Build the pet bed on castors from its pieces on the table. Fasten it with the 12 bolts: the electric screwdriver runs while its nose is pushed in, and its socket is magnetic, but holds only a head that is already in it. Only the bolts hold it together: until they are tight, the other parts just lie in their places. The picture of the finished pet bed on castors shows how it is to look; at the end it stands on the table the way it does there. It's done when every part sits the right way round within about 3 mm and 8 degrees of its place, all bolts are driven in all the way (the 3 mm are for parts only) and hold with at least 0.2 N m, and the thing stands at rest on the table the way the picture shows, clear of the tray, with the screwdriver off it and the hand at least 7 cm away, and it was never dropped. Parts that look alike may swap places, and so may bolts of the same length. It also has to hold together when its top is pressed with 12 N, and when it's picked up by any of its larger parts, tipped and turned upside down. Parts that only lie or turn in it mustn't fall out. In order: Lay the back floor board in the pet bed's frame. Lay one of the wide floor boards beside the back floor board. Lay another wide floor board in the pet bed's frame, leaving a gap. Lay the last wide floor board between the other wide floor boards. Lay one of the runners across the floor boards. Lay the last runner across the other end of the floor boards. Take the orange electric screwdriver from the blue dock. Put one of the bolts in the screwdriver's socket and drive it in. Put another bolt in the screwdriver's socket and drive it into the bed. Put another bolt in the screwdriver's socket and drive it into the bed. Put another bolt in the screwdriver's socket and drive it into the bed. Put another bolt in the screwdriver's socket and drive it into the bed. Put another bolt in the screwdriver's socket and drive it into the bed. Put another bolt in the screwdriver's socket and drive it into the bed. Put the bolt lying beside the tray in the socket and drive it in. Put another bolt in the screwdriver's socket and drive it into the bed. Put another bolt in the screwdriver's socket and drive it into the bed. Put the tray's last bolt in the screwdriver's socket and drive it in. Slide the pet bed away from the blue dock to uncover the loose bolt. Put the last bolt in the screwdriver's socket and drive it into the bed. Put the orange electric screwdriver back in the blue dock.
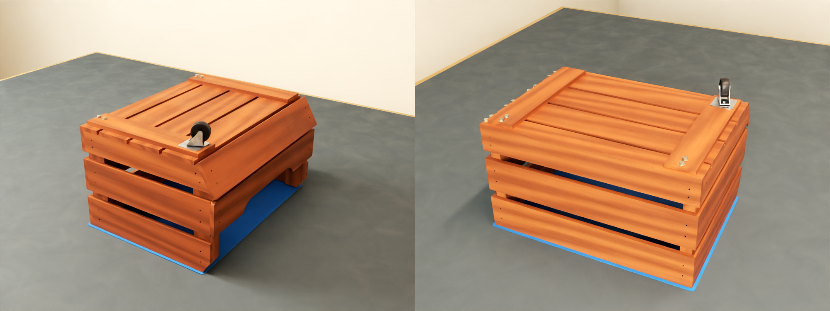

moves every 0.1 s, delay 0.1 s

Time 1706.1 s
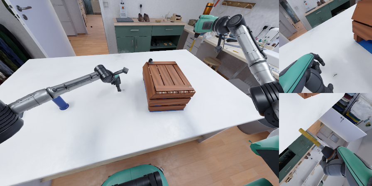C547 R592534418527512595404514526000t534564602i520539566m505538566r491534562l478532559e601549287 L471613362523597503516499401034t516487612i515419614m506456574r490460566l479461559e412555268 E486537

Lt502489497i502510497
Rl499509488 Lt501489499i501510499
Lt501491500i501512500
Rm500510493 Li501511500
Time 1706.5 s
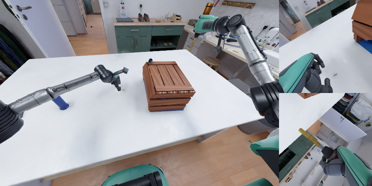C547 R592534418527512595404514526000t534564602i520539566m506537566r491534562l478532559e601549287 L471613362523597503516499401016t517475606i517432608m506456574r490460566l479461559e412555268 E486537

Lt501496500i501505500
Lt500495500i500504500
Li500501500
Lt500500498i501507497m500500499r500500499l500500499
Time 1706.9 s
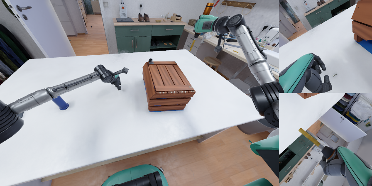C547 R592534418527512595404514526000t534564602i520539566m506537566r491534562l478532559e601549287 L471613362523597503516499401005t517468607i518440608m506456574r490460566l479461559e412555268 E486537

Lt501493495i502513494m500500497r500500497l500499498
Lt502487492i504517490l501500497
Ri500508491 Lt501488494i502510494m500500497r500500497l501499497
Lt499503504i498491505m500500502r500500502l500500502
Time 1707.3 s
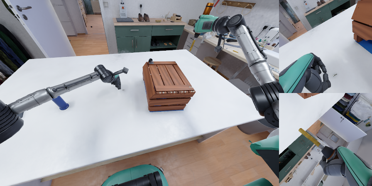C547 R592534418527512595404514526000t534564602i520539566m506537566r491534562l478532559e601549287 L471613362523597503516499401000t518462603i520450603m507456571r490460563l479461557e412555268 E486537

Lt499503503r500500502l500500502
Li498492504
Rl500509488 Lt500502501m500500502r500500501l500500501
Ll500500501
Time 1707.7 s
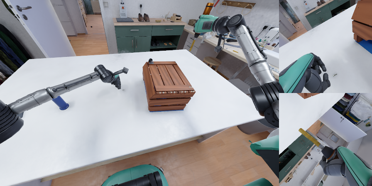C547 R592534418527512595404514526000t534564602i520539566m506537566r491534562l478532559e601549287 L471613362523597503516499401001t517465606i518442608m507456573r490460565l479461559e412555268 E486537

Lt500500501
hold
hold
hold
hold
hold
hold
hold
hold
hold
Rm499510493
hold
hold
hold
hold
hold
Rm500510493
Ri501507491
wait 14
Rl500509489
hold
hold
hold
hold
hold
hold
Rr499510493
hold
hold
hold
Ri500508490l499509488
hold
hold
hold
hold
hold
hold
Rr499510492
hold
hold
hold
hold
Rm500509492
hold
hold
hold
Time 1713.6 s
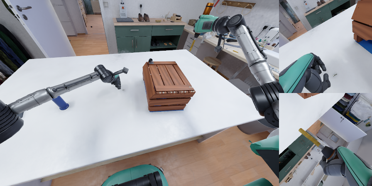C547 R592534418527512595404514526000t534564602i520539566m506537566r490534562l478532559e601549287 L471613362523597503516499401001t517465607i518442608m507456574r490460566l479461559e412555268 E486537

hold
Rm500510493l500509488
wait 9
Rr498510492
Ri501508491
hold
hold
hold
L502501499
L504504499
L507508499
L508510499
Rr499510493 L509510498
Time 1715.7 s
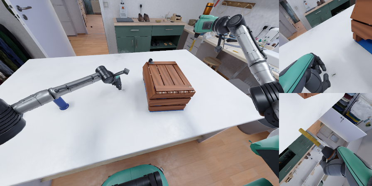C547 R592534418527512595404514526000t534564602i520539566m506537566r490534562l478532559e601549287 L473615362523597503516499401001t517465607i518442608m507456574r490460566l479461559e414557269 E486537

L508510498e506502503
L508510499
Rl500509489 L506509499
L504507499
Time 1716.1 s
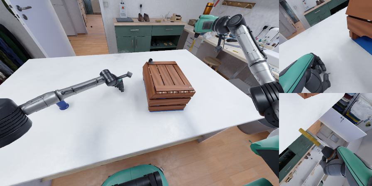C547 R592534417527512595404514526000t534564602i520539566m506538566r490534562l478532559e601549287 L476620362523597503516499401001t517465607i518442608m507456574r490460566l479461559e417558270 E486537

L501505499501500501500
Rm499510493 L500504499
L500503499500500500500
L500502500
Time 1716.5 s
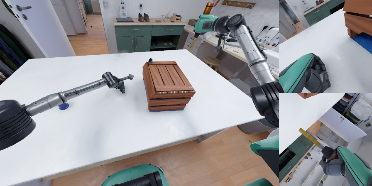C547 R592534417527512595404514526000t534564602i520539566m505538566r490534562l478532559e601549287 L477622362522598503516500401001t517465607i518442608m507456574r490460566l479461559e417559270 E486537

hold
hold
Rr499510492
hold
hold
Rm500510493
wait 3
Ri500507490l499508488 Lt500496500i500505500
Li501505500
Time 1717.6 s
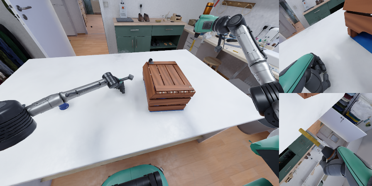C547 R592534417527512595404514526000t534564602i520539566m505538566r491534562l478532559e601549287 L477623362522597503516500401000t517464606i518442608m507456574r490460566l479461559e417559270 E486537

Li501505500
Lt500497500i500504500
Lt500497500i500503500
Lt500497500
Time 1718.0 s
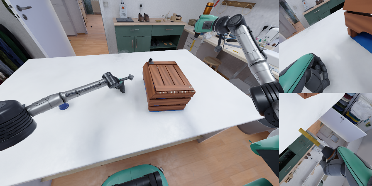C547 R592534418527512595404514526000t534564602i520539566m505538566r491534562l478532559e601549287 L477623362522597503516500401000t517460607i519447608m507457574r490460566l479461559e417559270 E486537

Lt500500499i500502499m500500499
Lt501498498i501504497m500500497r500500497l500500498
Rl500509488 Ll501500497
Lt501496498i501505497m500500497
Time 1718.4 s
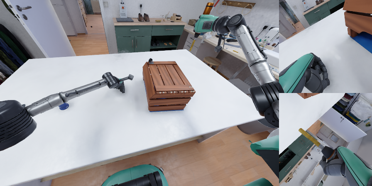C547 R592534417527512595404514526000t534564602i520539566m505538566r491534562l478532559e601549287 L477623362522597503516500401000t518460606i519448608m507456572r491460564l479461558e417559270 E486537

Lt500496498m500500497r500500497l501499497
Rm500509492 Lm500500497
Lm500500497r499500497l500500498
Li501504498m500500497r499500497l500500498
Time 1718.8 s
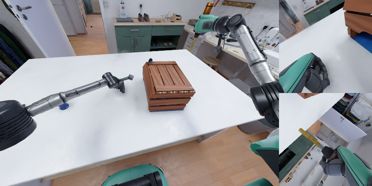C547 R592534417527512595404514526000t534564602i520539566m506537566r491534562l478532559e601549287 L477623362522597503516500401000t518460606i519448608m507456569r490460561l479460555e417559270 E486537

Lm500500497r500499498
Rm500510493 Lm500500497r500499498l500499498e509535487
Lm500499498
Lr499499499l500499499
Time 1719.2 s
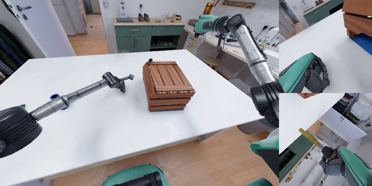C547 R592534418527512595404514526000t534564602i520539566m506537566r491534562l478532559e601549287 L477623362522597503515499401000t517461606i519448608m507456565r490459558l479459553e420568266 E486537

Lr500498499
hold
hold
hold
hold
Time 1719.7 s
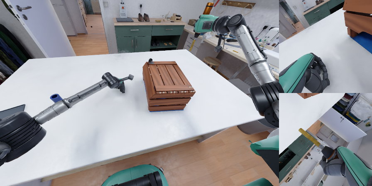C547 R592534418527512595404514526000t534564602i520539566m506537566r491534562l478532559e601549287 L477623362522597503516500401000t517461606i519448608m507455565r490457557l478459552e420568266 E486537

Ri501508491
L500499500
L500497499t501496498
L499494498
L498492496500498500500
L493492488500493500500
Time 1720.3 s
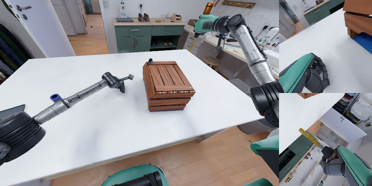C547 R592534417527512595404514526000t534564602i520539566m506537566r491534562l478532559e601549287 L477621361522597503516500401000t517461606i519448608m507455565r490457557l478459552e419568266 E486537

L487493478500487500500
L480495467500481500500
Ri500508491 L476497461500477500500
Rl500509489 L474499457500475500500
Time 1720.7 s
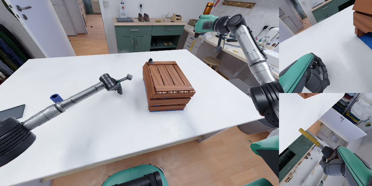C547 R592534418527512595404514526000t534564602i520539566m506537566r491534562l478532559e601549287 L470619351521597508536500407000t518461606i519448608m507455565r490457557l478459552e410571259 E486537

Rm499510493 L473500456500474500500
L473500456500474500500e483507479
L474500457499474500500
L476501460499476500500
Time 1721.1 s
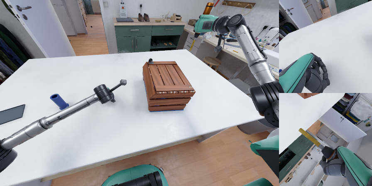C547 R592534418527512595404514526000t534564602i520539566m505538566r491534562l478532559e601549287 L459619334517597516568501426000t518461606i519448608m507455565r490457557l478459552e402574250 E486537

L479503465499479500500
L485505476499486501500
L492507486499492501500
Rm500510493 L497507494
